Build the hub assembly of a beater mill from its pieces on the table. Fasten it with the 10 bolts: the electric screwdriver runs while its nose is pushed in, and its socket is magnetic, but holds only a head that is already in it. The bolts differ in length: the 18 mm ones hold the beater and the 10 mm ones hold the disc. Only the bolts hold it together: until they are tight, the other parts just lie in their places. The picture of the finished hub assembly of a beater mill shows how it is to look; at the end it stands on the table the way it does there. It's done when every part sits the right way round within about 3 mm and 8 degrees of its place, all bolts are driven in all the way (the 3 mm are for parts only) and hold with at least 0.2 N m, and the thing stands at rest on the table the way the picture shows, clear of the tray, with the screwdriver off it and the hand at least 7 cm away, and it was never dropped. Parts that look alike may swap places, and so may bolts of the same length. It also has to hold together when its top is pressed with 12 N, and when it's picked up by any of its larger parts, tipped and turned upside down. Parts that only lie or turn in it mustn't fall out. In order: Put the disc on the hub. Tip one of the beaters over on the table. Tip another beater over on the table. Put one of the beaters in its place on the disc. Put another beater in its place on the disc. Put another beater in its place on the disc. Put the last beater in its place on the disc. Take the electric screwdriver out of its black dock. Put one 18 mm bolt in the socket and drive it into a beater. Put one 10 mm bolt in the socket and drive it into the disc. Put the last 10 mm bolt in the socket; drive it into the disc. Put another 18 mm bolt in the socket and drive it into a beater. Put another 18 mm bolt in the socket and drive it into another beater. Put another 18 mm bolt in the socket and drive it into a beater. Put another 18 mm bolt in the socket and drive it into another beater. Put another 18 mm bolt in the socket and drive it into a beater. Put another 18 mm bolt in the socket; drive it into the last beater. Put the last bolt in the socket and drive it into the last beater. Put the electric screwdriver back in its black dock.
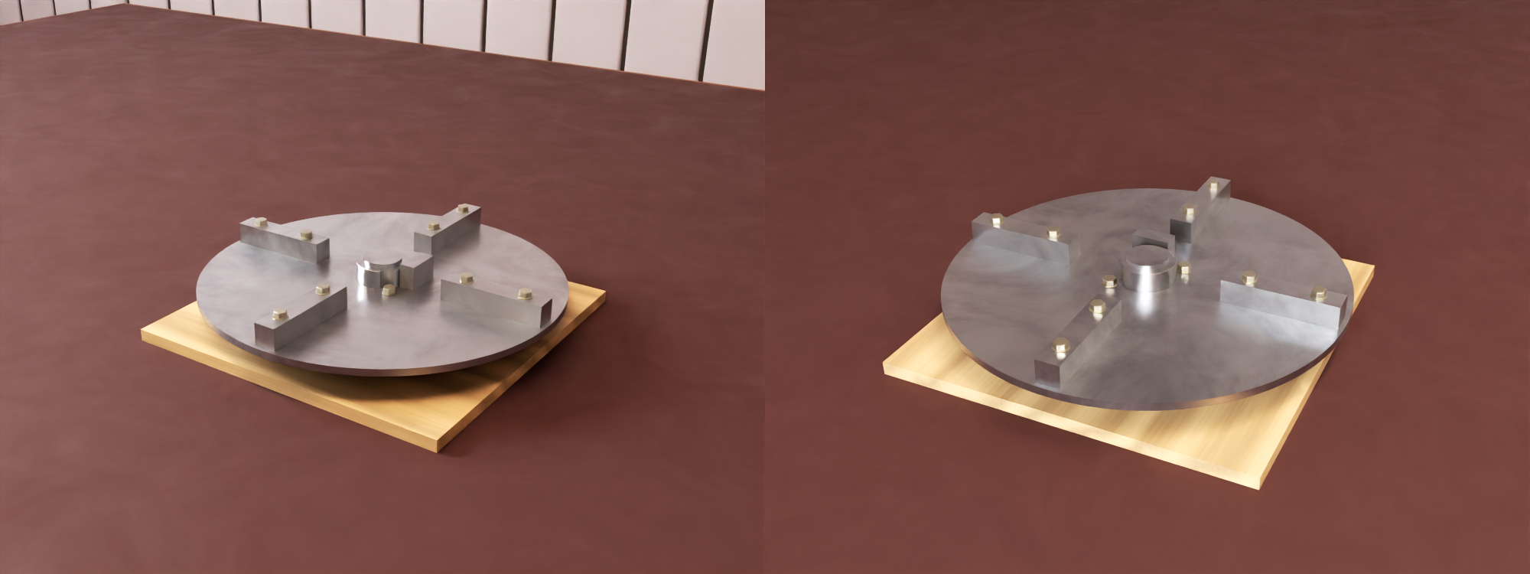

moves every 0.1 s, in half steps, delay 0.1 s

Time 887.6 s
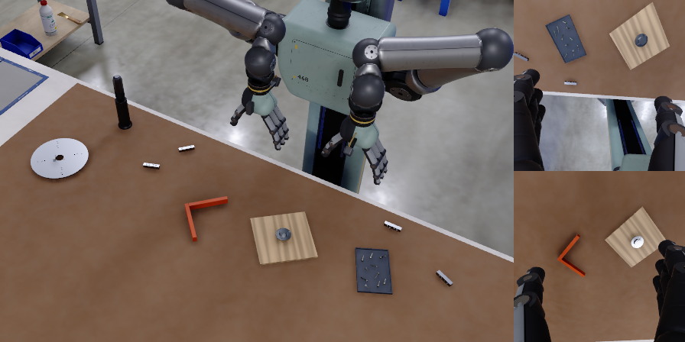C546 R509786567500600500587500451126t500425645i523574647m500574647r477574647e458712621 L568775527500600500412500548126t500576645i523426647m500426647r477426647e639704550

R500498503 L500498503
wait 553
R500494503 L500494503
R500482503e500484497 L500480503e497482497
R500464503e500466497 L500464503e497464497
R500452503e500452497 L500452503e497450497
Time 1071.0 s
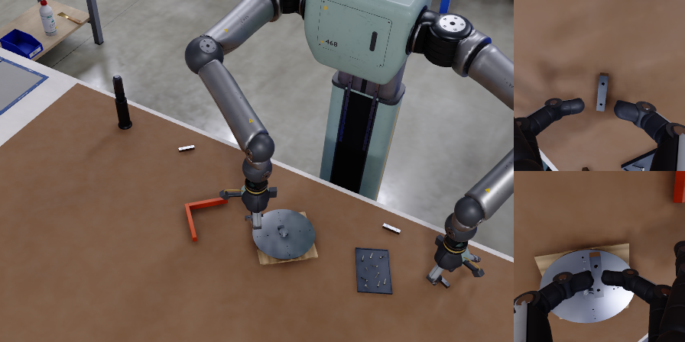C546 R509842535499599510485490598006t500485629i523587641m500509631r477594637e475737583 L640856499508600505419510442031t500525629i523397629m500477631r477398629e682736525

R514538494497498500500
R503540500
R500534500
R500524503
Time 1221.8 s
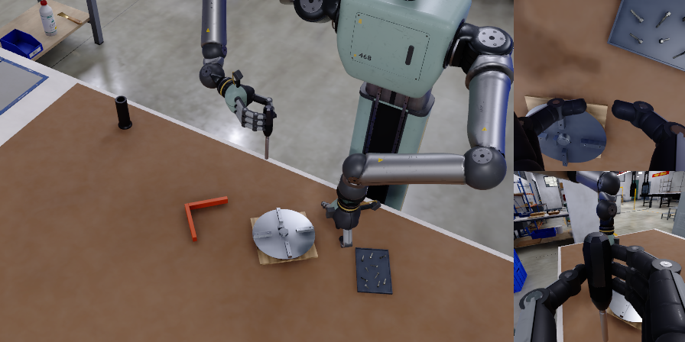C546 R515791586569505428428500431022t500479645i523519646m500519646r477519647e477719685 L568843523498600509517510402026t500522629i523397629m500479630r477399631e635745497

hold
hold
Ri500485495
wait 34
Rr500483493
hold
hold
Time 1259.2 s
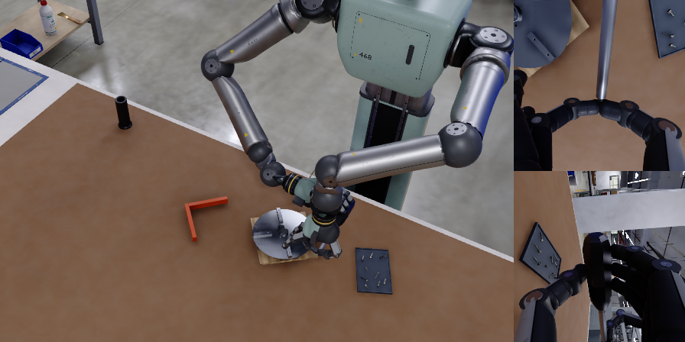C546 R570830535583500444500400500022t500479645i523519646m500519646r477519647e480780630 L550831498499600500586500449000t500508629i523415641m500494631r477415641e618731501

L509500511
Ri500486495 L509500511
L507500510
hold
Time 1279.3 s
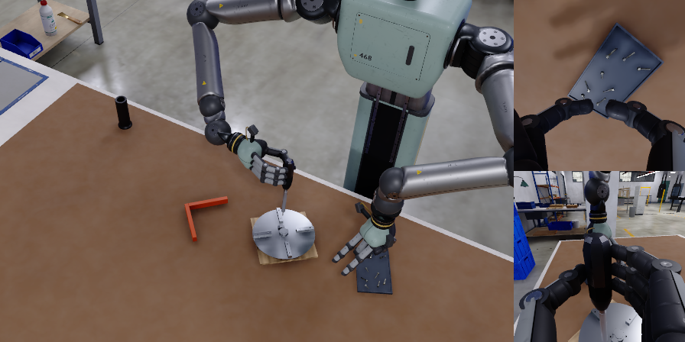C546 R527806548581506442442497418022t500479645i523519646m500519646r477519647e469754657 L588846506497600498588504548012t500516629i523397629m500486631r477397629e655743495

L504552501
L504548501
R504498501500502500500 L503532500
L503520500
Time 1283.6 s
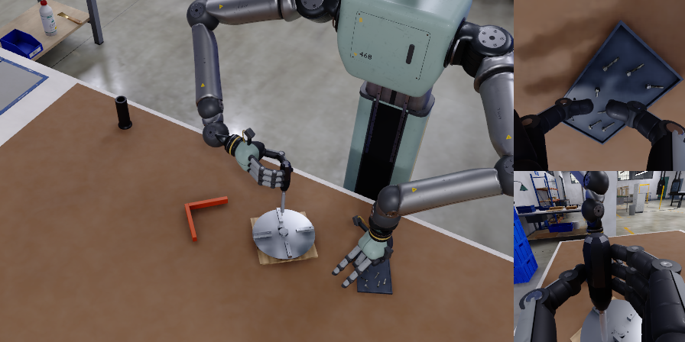C546 R527807548581506442442498419022t500479645i523519646m500519646r477519647e469754657 L589858507497600498587504549012t500516629i523397629m500486631r477397629e654750496

R501508501
R503508500
R503506500
R501506501
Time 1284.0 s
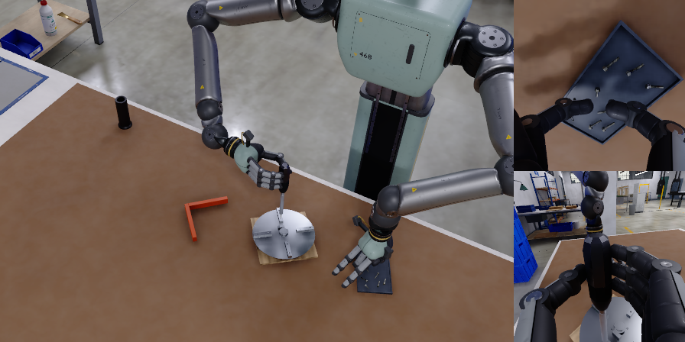C546 R526810548581506442442498419022t500479645i523519646m500519646r477519647e469755656 L589858507497600498587504549012t500516629i523397629m500486631r477397629e654750496

R501508501
R504508501
R504506501
R501506501
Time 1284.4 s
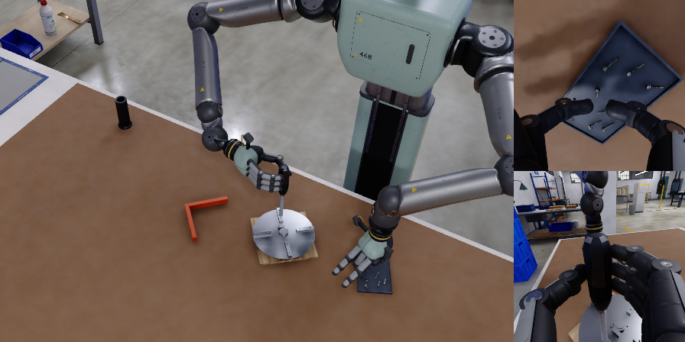C546 R526812548581506442442498419022t500479645i523519646m500519646r477519647e470757655 L589858507497600498587504549012t500516629i523397629m500486631r477397629e654750496

R501508501
R503508500
R503508500
R501510501
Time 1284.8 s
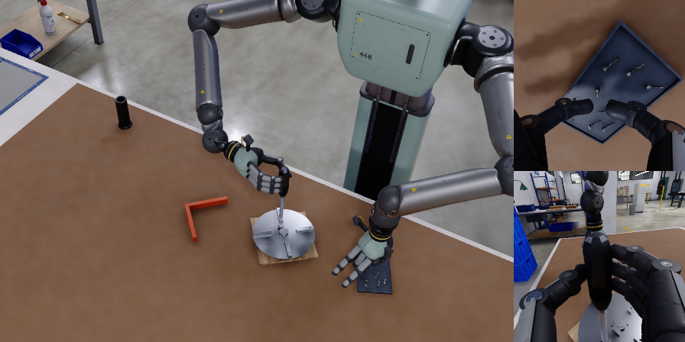C546 R526813547581505442442498419022t500479645i523520646m500519646r477519647e470758655 L589858507497600498587504549012t500516629i523397629m500486631r477397629e654750496

hold
hold
hold
R503506503
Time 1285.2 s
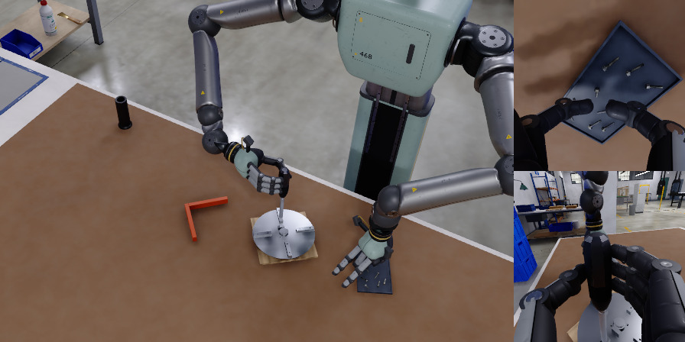C546 R526814547581505442442498419022t500479645i523520646m500519646r477519647e470758654 L589858507497600498587504549012t500516629i523397629m500486631r477397629e654750496

hold
hold
R501506501
hold
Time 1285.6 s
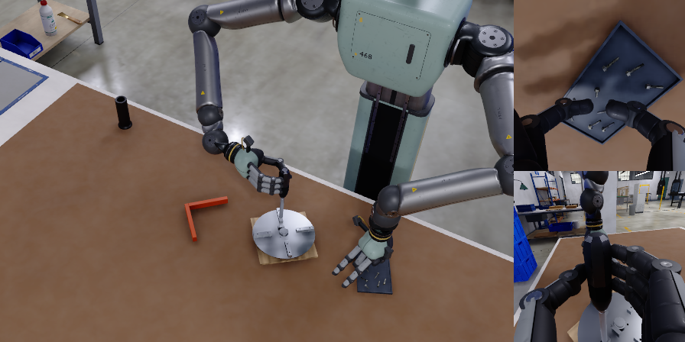C546 R526814547581505442442498419022t500479645i523520646m500519646r477519647e470758654 L589858507497600498587504549012t500516629i523397629m500486631r477397629e654750496

hold
R500506503
hold
hold
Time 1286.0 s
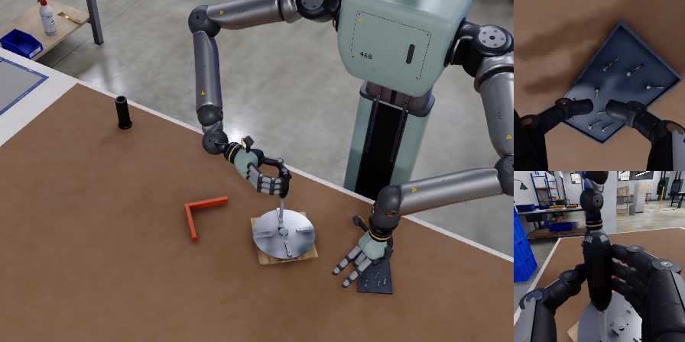C546 R526814547581505442442498419022t500479645i523520646m500519646r477519647e470758654 L589858507497600498587504549012t500516629i523397629m500486631r477397629e654750496

R503506503
hold
R501506501
hold
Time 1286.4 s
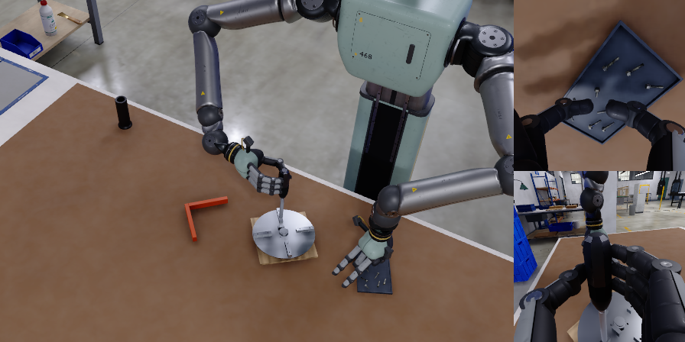C546 R526815548581505442442498419022t500479645i523520646m500519646r477519647e470758654 L589858507497600498587504549012t500516629i523397629m500486631r477397629e654750496

hold
hold
hold
Re542572534
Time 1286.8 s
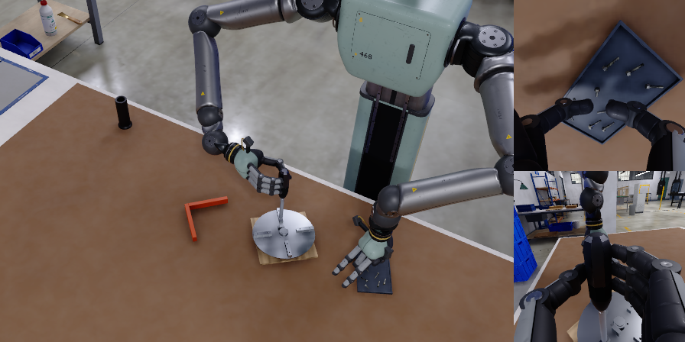C546 R526815547581505442442498419022t500479645i523520646m500519646r477519647e470758654 L589858507497600498587504549012t500516629i523397629m500486631r477397629e654750496

hold
R497508509i500485495
Rt500526488
hold
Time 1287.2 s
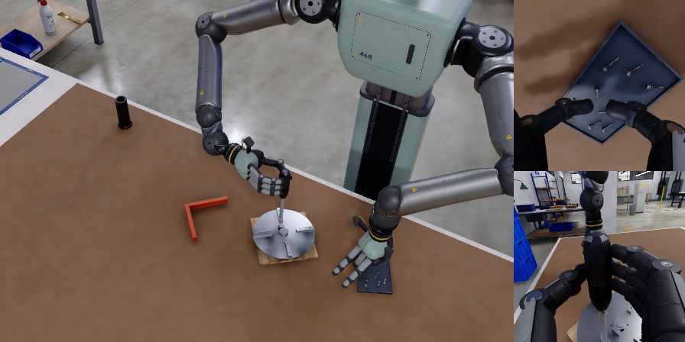C546 R526815547581505442442498419022t500479645i523520646m500519646r477519647e475767659 L589858507497600498587504549012t500516629i523397629m500486631r477397629e654750496

R501508501r500484494 L500500500
R501508501
R501506501
hold
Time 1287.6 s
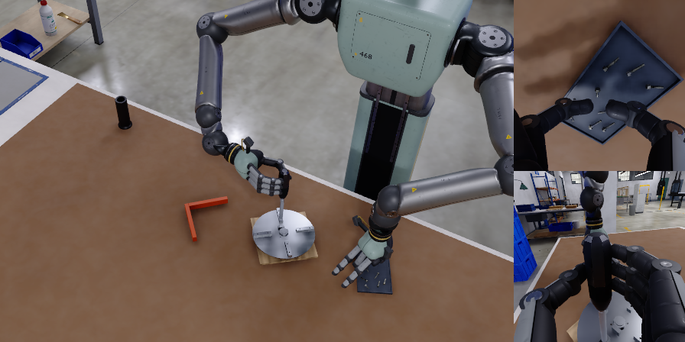C546 R526815547581505442442498419022t500479645i523520646m500519646r477519647e475767659 L589858507497600498587504549012t500516629i523397629m500486631r477397629e654750496

hold
R501506501
hold
hold
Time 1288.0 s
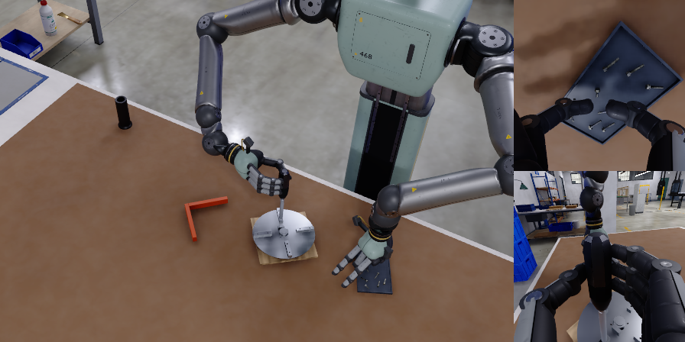C546 R526815547581505442442498419022t500479645i523520646m500519646r477519647e475767659 L589858507497600498587504549012t500516629i523397629m500486631r477397629e654750496

hold
R503506503
hold
L500500500t500496500m500503500
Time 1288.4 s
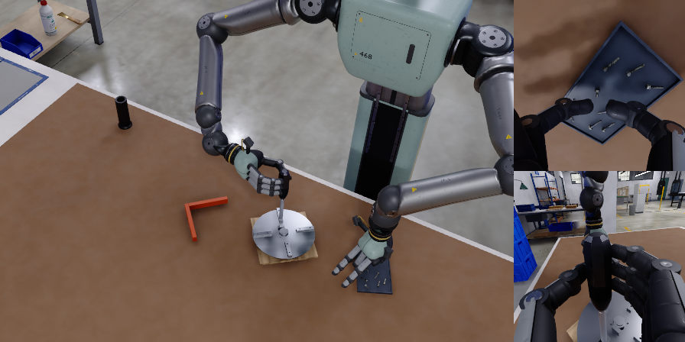C546 R526815547581505442442498419022t500479645i523520646m500519646r477519647e475767659 L589858507497600498587504549012t500516629i523397629m500486631r477397629e654750496

R500506503 L500504500t500498499i500501501m500502499r500501501
L499510499i500503502m500502499r500503502
R501508501 L497516497t500499499i500503503m500502499r500503503
L499516499i500503502r500503502
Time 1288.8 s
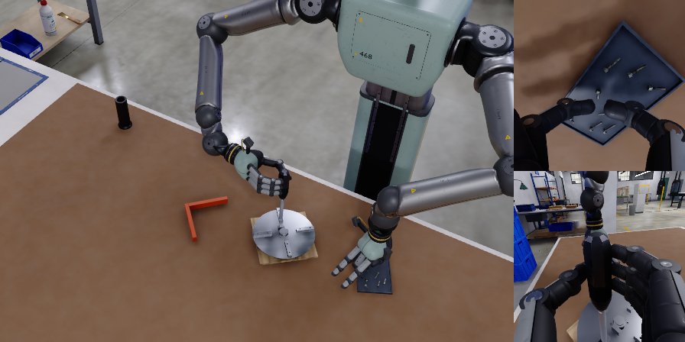C546 R526816547581505442442498419022t500479645i523520646m500519646r477519647e475768659 L588859506497600498587504549008t500514628i523399631m500488630r477399631e653751496

L500516500t500499500i500505504m500501500r500505504
L500512500499502501500i500504503r500504503
L500508500i500503503r500503503
Rt500523490i500482493m500483493r500482493 L501504501t500499500m500501500
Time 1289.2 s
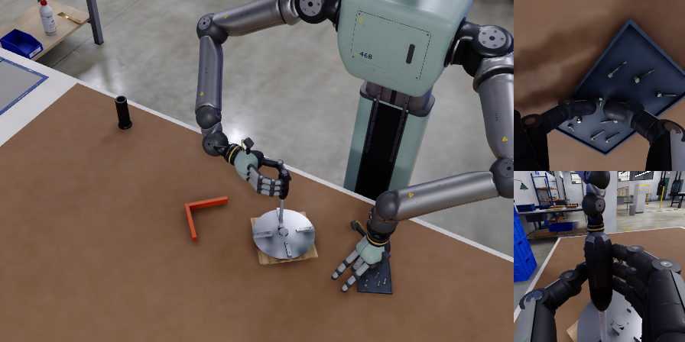C546 R526816548582505442442498418022t500481643i523522648m500521647r477521648e475768658 L588863506497600498587504548006t500513628i523403634m500489630r477403634e653753497

hold
Rt500524490m500484494 Li500499499r500499499
Rt500525489i500484494 Li500498498r500498498
Rm500485495r500484494
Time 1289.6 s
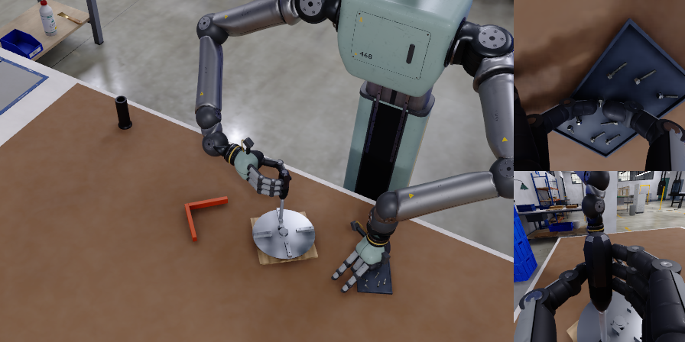C546 R526816547581505442442498419022t500479644i523520647m500520646r477519647e475768658 L588863506497600498587504548005t500512628i523404635m500490630r477404635e653753497

R500508503 Le523548516
Lt500500501i500495496m500499501r500495496
R503506503 Li500496497r500496497
L501500499500500500500t500498502i500492493m500502501r500492493
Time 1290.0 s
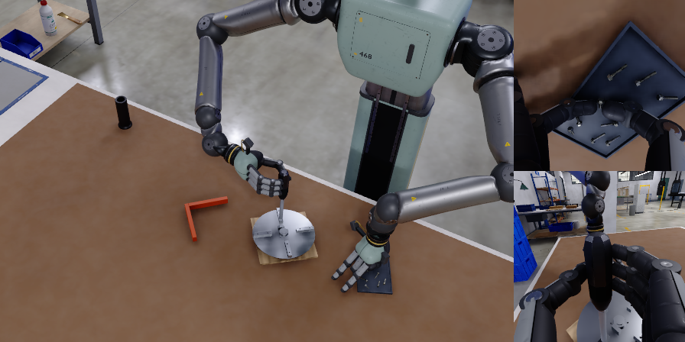C546 R526816547581505442442498419022t500479644i523520647m500520646r477519647e475768658 L588863506496600498587504548004t500512628i523404635m500490630r477404635e656759499

Lt500496501m500504500
R500508503 Lm500505500
Lt500496500m500505500
Lt500501500m500501499
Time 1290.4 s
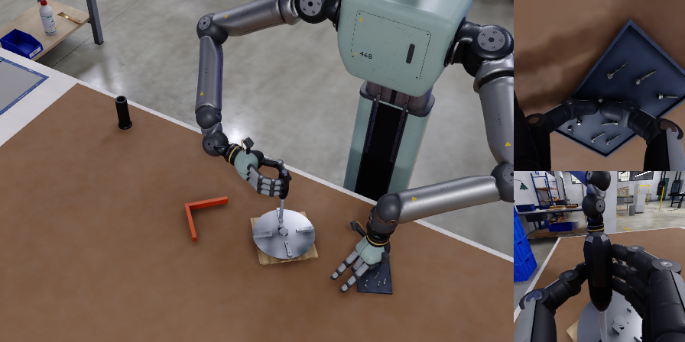C546 R526816548581505442442498419022t500479644i523520646m500520646r477519647e475768658 L588863506497600498587504548000t500509628i523401632m500492630r477401632e656759499

L503500500t500499499i500499499m500504498r500499499
Li500502502m500504497r500502502
Lt500498499i500504503m500504498r500504503
Li500504503r500504503
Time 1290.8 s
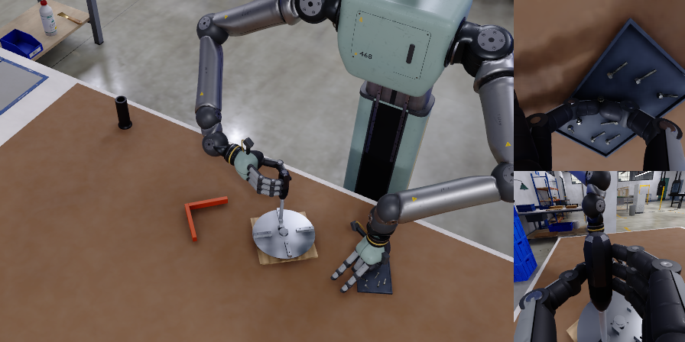C546 R526816547581505442442498419022t500479644i523520646m500520646r477519647e475768658 L588863506497600498587504548000t500509628i523402633m500494630r477402634e656759499

Li500504503r500504503
Li500505503r500505503
Li500505503r500505503e515540517
Li500504503r500504503
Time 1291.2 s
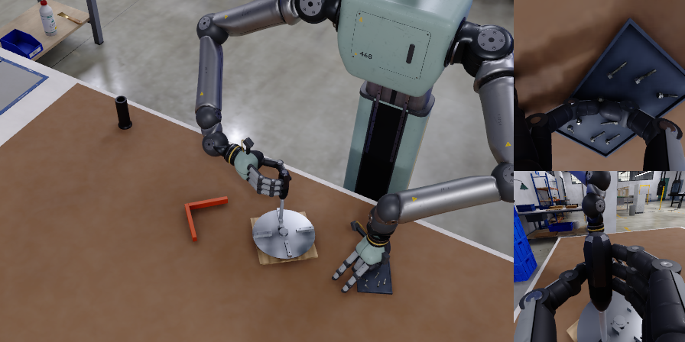C546 R526816547581505442442498419022t500479644i523520646m500520646r477519647e475768658 L588863506497600498587504548000t500509628i523408637m500494630r477408637e657761500

Li500505503r500505503
L500498500
L499494501i500503502r500503502
L500488503i500504502r500504502
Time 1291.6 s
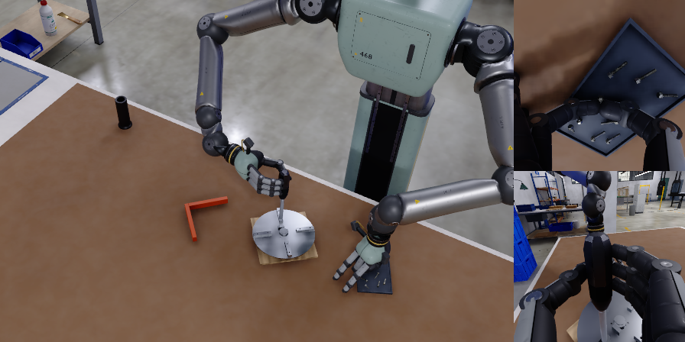C546 R526816548581505442442498419022t500479644i523520646m500520646r477519647e475768659 L588863506496600498587504548000t500509628i523410639m500494630r477410639e658763501

Ri500484494 L501484501i500504502
L503482500i500503501
L503484500i500502501r500502501
Rt500525489 L501488501
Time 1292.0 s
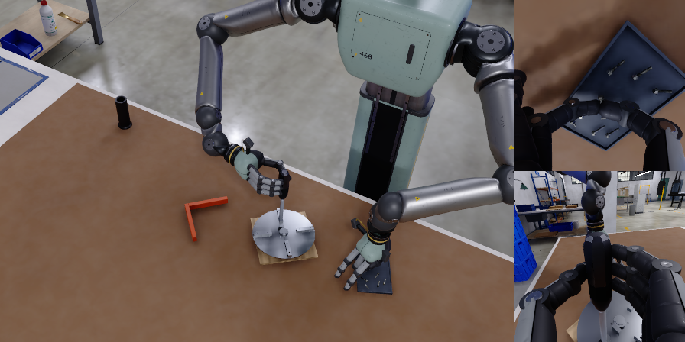C546 R526816547581505442442498419022t500479644i523520646m500520646r477519647e475768658 L588860506497600498587504548000t500509628i523415641m500494630r477414641e658762501

L501490501
hold
L501498499m500503499
hold
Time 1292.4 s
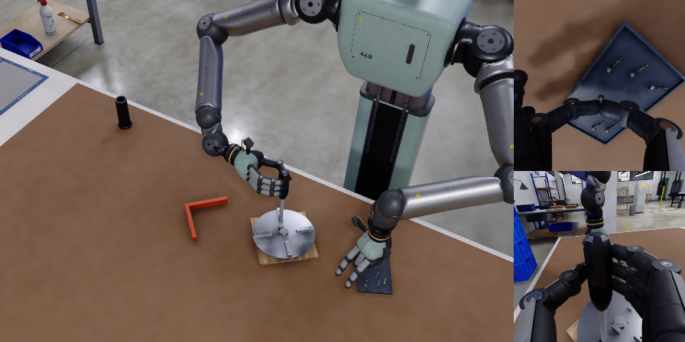C546 R526816548581505442442498419022t500479644i523520646m500520646r477519647e475768658 L588858506497600498587504549000t500509628i523416642m500494630r477415642e659761500

hold
Lt500497498
hold
hold
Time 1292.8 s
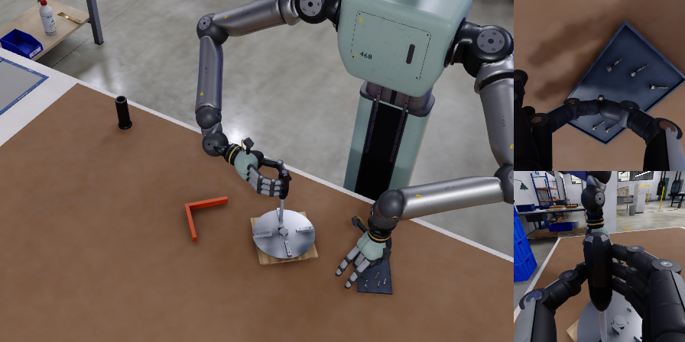C546 R526816547581505442442498419022t500479644i523520646m500520646r477519647e475768659 L588858506497600498587504548000t500509629i523416642m500494630r477415642e659761500

hold
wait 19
Rt500525490i500483494
hold
hold
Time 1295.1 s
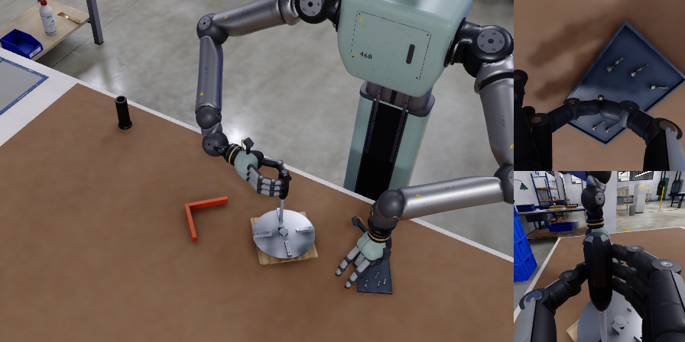C546 R526816547581505442442498419022t500479645i523520646m500520646r477519647e475768659 L588858506497600498587504548000t500509629i523416642m500494630r477415642e659761500

Ri500484494
Rt500526489m500486495
hold
Lm500502499
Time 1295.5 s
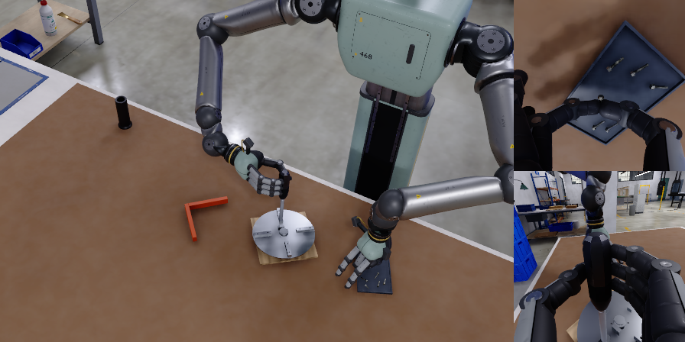C546 R526816548581505442442498419022t500479645i523519646m500519646r477519646e475768659 L588858506497600498587504548000t500509629i523416642m500494630r477415642e659761500

hold
hold
hold
hold
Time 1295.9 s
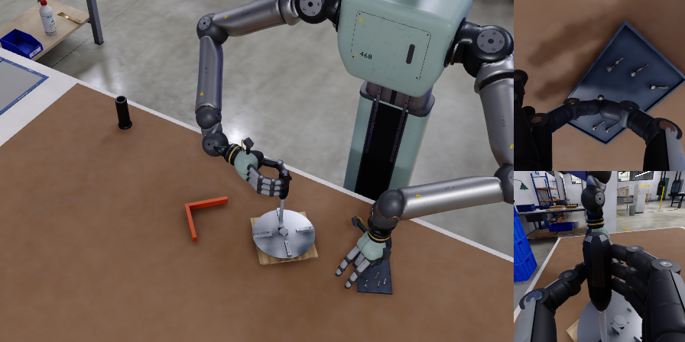C546 R526816548581505442442498419022t500479645i523519646m500519646r477519646e475768659 L588858506497600498587504548000t500509628i523416642m500494630r477415642e659761500

R501506501 L501496501
R501502501 L501490501
R501498501 L503478500e498482493
R501492501 L501466499e495466487
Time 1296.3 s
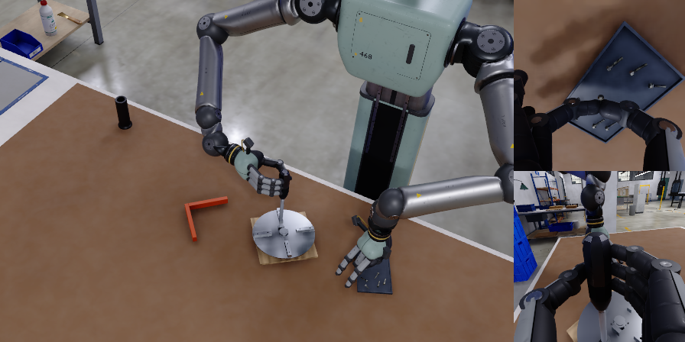C546 R526816547581505442442498419022t500479645i523519646m500519646r477519646e475768659 L588857506497600498587504548000t500509628i523416642m500494630r477415642e659761500

R504484501 L499458499e493456485
R506476503499500501500 L497452500500502500500e488450483
R516466504490498507500 L490450496500510500500e480448483
R528466505483498512500r500485495 L479456491501518499500e469450487
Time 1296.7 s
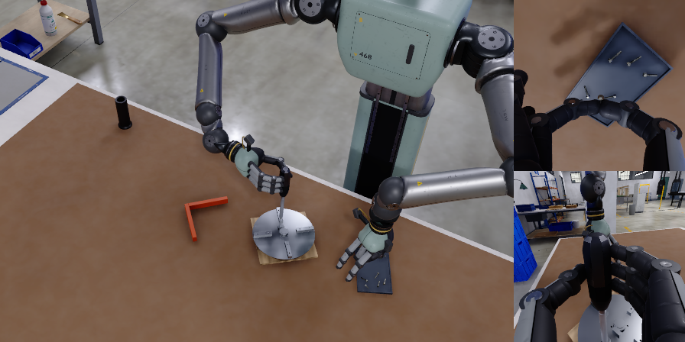C546 R528811548581506442442495418022t500479645i523519646m500519646r477519646e474765660 L587846505496600498589504546000t500509628i523416642m500494630r477415642e657749496

R543474505472500518500 L461464480501530499500
R555486506464498523500 L446474470501542499500e440468496
R564496506458498529500 L434480468500550497500
R567500503454498531500 L424478464499554499500
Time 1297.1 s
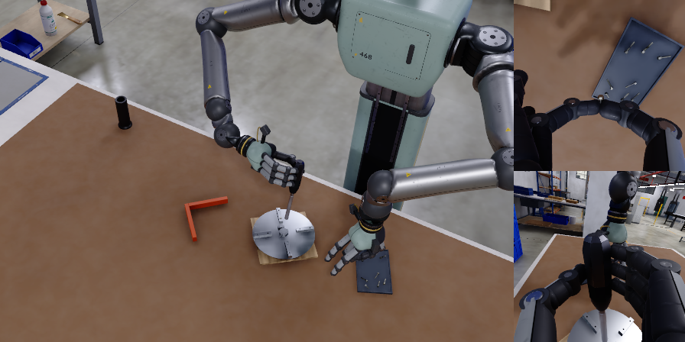C546 R537808549581505442446470421022t500479645i523519646m500519646r477519647e475765662 L578841500497600499597503523000t500509628i523416642m500494630r477415642e649743495

R568506501454498531500 L423476462499556499500
R568512498454498531500 L421474461500556500500
R562520496454498531500 L423474465501556499500e409462523
R555524492454496531500 L427476469499552499500e406454529
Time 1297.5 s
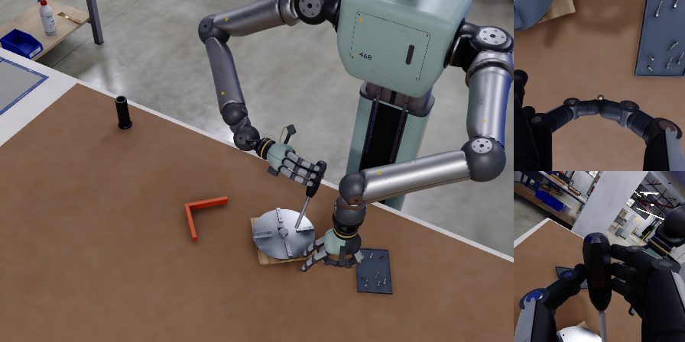C546 R551810548581502442457434438022t500478645i523519646m500519646r477518647e477770660 L560836491498600501598502482000t500509628i523416642m500494630r477415642e632738497

R549530486454496531500 L437478479497544500500
R549536478454498531500 L450482494497536500500
R547540473455498532500 L471490511500524500500
R546544469454498534500t500527488 L486494523500512500500
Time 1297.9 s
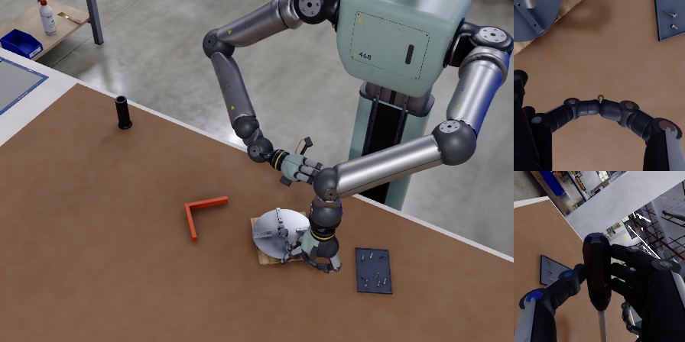C546 R562819544582500443479408468022t500478645i523519646m500519646r477518646e481780651 L547832488500600500587500451000t500508628i523416642m500494630r477415642e614731503

R537546467457498531500m500487495 L496498524499504501500
R530542465462498525500 L500498517
R522532471469500521500r500486495e513520454 L502498510500500500500
R515520481481500515500 L503498506
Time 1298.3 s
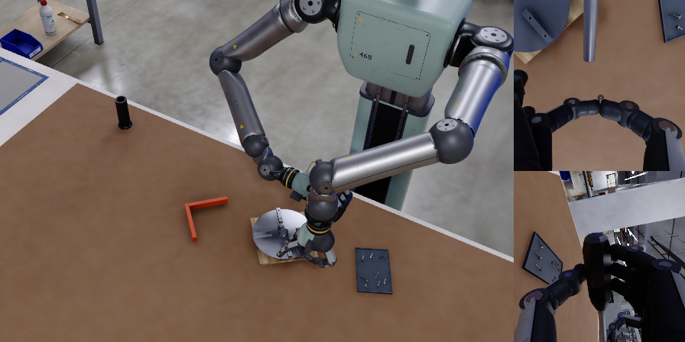C546 R568827537583499444495400494022t500478645i523519646m500519646r477518646e485786644 L546831492499600500586501449000t500508628i523416642m500494630r477415642e613730503

R510510490489500509500
R504502496496500504500
hold
R503498503
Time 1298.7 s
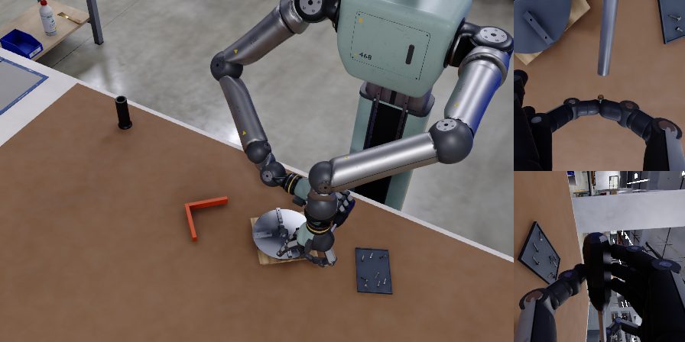C546 R570830535583500444501400501022t500478645i523519646m500519646r477518646e486787639 L546831492500600500586500449000t500509628i523416642m500494630r477415642e613730503

hold
hold
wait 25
Lm500502500
hold
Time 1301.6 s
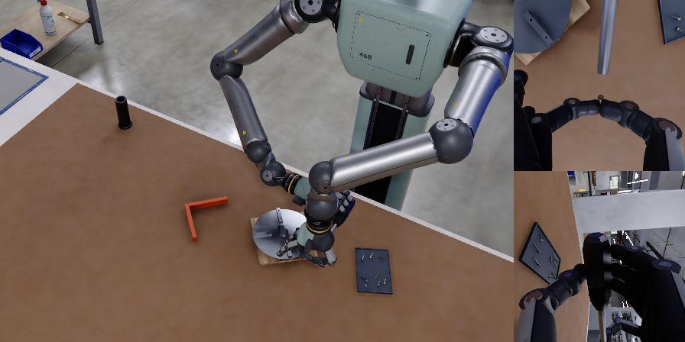C546 R570830535583500444501400501022t500478645i523519646m500519646r477518646e486787639 L546831492500600500586500449000t500509628i523416642m500494630r477415642e613730503

hold
Lt500497497
hold
hold
hold
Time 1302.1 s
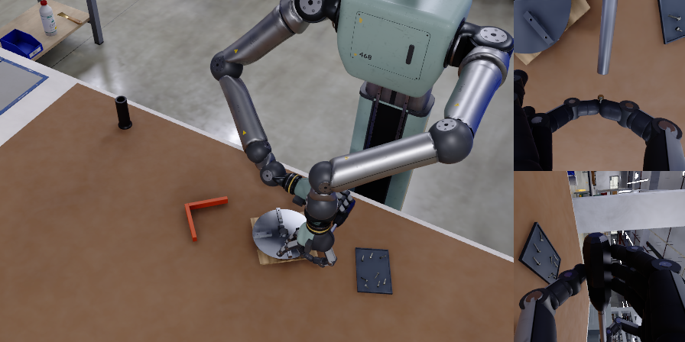C546 R570830535583500444501400501022t500478645i523519646m500519646r477518646e486787639 L546831492500600500586500449000t500509628i523416642m500494631r477415642e613730503

hold
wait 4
Lt500498499m500504498
L504498504
L506498508
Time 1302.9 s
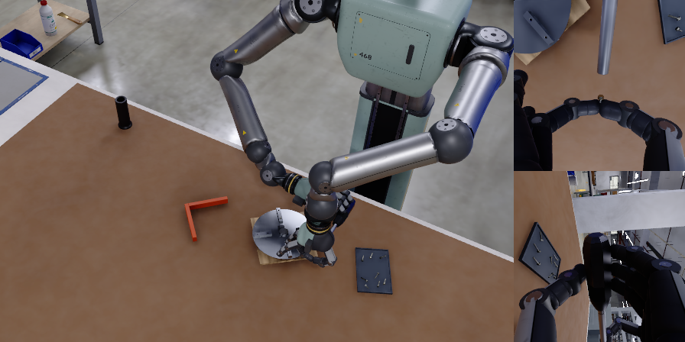C546 R570830535583500444501400501022t500478645i523519646m500519646r477518646e486787639 L546831492500600500586500449000t500509629i523416642m500494630r477415642e613730503

L510496515
L513496521
L513496521
L512496517
